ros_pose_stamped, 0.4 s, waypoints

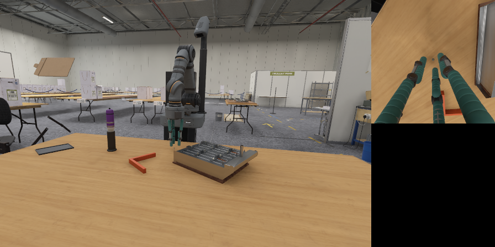R 403 78 800, 0 0 -100, 2 100 0, 34. Base. Camera 1297 303 1086, -97 -18 -19, -19 98 2
pose: {position: {x: 0.4028, y: 0.0782, z: 0.7996}, orientation: {x: -0.008, y: -1.000, z: -0.002, w: 0.002}}
gripper: {position: 0.0335}
base: {forward: 0.0000, left: 0.0000, turn_left: 0.000}

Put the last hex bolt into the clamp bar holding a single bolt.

pose: {position: {x: 0.4048, y: 0.0774, z: 0.7792}, orientation: {x: -0.008, y: -1.000, z: -0.002, w: -0.004}}
gripper: {position: 0.0147}
base: {forward: 0.0000, left: -0.0002, turn_left: 0.000}
